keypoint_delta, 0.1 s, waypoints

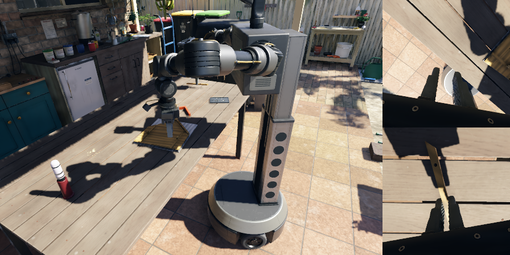R 24 726 1968, 0 100 0, 24 0 97, 9. L -111 528 847, 0 100 0, -2 0 100, 25. Base. Camera 767, -2 51 86, 100 4 0

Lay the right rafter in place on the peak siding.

R484472450500500509503500489 L500500498501500503501501503 B500500500
